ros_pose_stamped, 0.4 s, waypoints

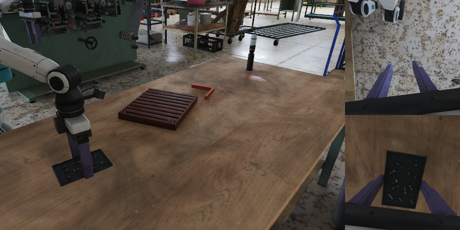R 148 -783 82, 0 0 -100, -8 -100 0, 96. L 350 281 219, -1 0 -100, -34 94 1, 51. Base. Camera -38 -1405 559, 57 67 -47, 76 -65 0
right_pose: {position: {x: 0.1481, y: -0.7834, z: 0.0818}, orientation: {x: -0.999, y: 0.040, z: 0.000, w: 0.002}}
right_gripper: {position: 0.0957}
left_pose: {position: {x: 0.3496, y: 0.2805, z: 0.2190}, orientation: {x: 0.172, y: -0.985, z: -0.002, w: 0.006}}
left_gripper: {position: 0.0515}
base: {forward: 0.0000, left: 0.0000, turn_left: 0.000}

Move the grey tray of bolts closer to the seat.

right_pose: {position: {x: 0.1676, y: -0.7082, z: 0.0852}, orientation: {x: -0.980, y: -0.198, z: 0.003, w: 0.004}}
right_gripper: {position: 0.0857}
left_pose: {position: {x: 0.3495, y: 0.2813, z: 0.2187}, orientation: {x: 0.172, y: -0.985, z: -0.002, w: 0.006}}
